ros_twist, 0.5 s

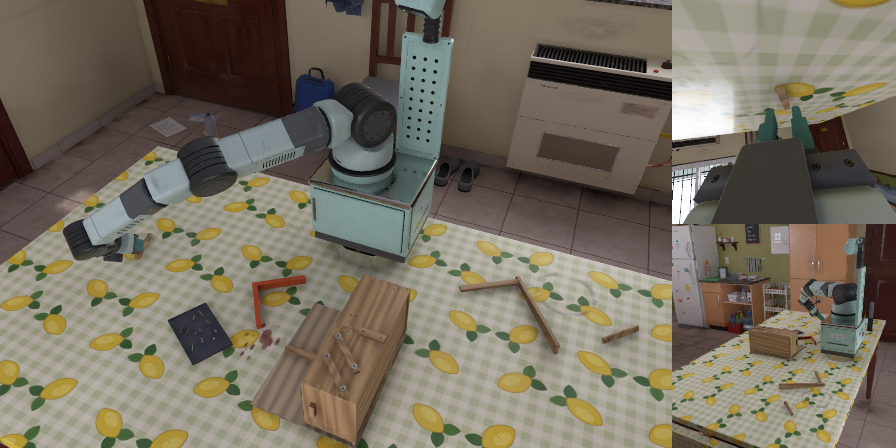R 302 -542 808, -67 -22 -71, 31 -95 0, 23. Camera 1009 379 1735, -69 -33 -64, -42 91 -2

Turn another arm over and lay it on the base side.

twist: {linear: {x: 0.000, y: -0.003, z: -0.041}, angular: {x: 0.00, y: 0.00, z: 0.00}}
gripper: {position: 0.023}
